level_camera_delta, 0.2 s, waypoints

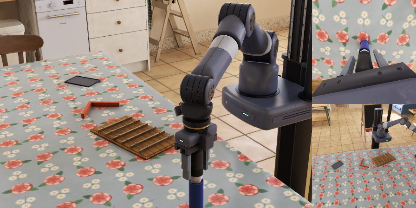R 82 632 1026, -1 100 0, 72 1 70, 58. Base. Camera 773, -1 40 92, 100 3 0

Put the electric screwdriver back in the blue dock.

R500497500500500500505 B500500500
